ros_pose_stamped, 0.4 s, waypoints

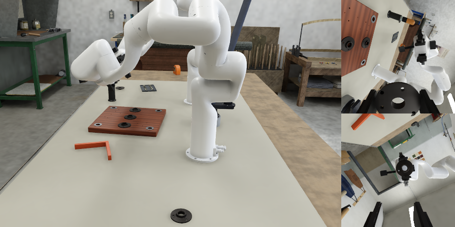R 460 -37 286, 1 100 -1, -87 1 49, 44. L 432 166 278, -17 -95 -26, 31 -30 90, 59. Camera 164 1414 565, 2 -94 -34, -100 -3 2
right_pose: {position: {x: 0.4601, y: -0.0366, z: 0.2856}, orientation: {x: -0.355, y: 0.615, z: 0.607, w: 0.357}}
right_gripper: {position: 0.0444}
left_pose: {position: {x: 0.4316, y: 0.1657, z: 0.2779}, orientation: {x: 0.791, y: 0.078, z: -0.163, w: 0.585}}
left_gripper: {position: 0.0589}

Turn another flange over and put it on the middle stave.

right_pose: {position: {x: 0.4598, y: -0.0370, z: 0.2851}, orientation: {x: -0.354, y: 0.615, z: 0.607, w: 0.356}}
left_pose: {position: {x: 0.4509, y: 0.0727, z: 0.2828}, orientation: {x: 0.718, y: 0.148, z: -0.173, w: 0.658}}
left_gripper: {position: 0.0497}
